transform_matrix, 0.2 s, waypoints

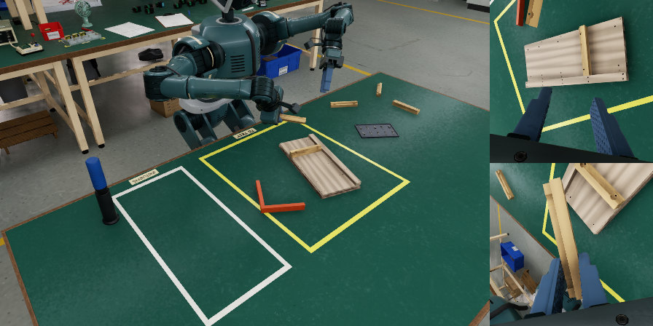R 439 -201 943, -18 66 -73, 34 -66 -68, 18. L 481 1 982, 24 -51 -82, -55 63 -55, 44. Base. Camera 1057 -1053 1535, -54 59 -60, 75 67 -1
right matrix: 0.923 0.337 -0.184 0.439 0.371 -0.656 0.658 -0.201 0.102 -0.675 -0.731 0.943; gripper: 0.018
left matrix: -0.799 -0.551 0.240 0.481 -0.586 0.627 -0.513 0.001 0.132 -0.551 -0.824 0.982; gripper: 0.044
base: 0.000 0.000 0.000

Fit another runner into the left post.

right matrix: 0.874 0.443 -0.198 0.448 0.435 -0.533 0.725 -0.172 0.215 -0.721 -0.659 0.950; gripper: 0.000
left matrix: -0.841 -0.476 0.256 0.477 -0.526 0.610 -0.593 -0.045 0.127 -0.633 -0.764 0.993
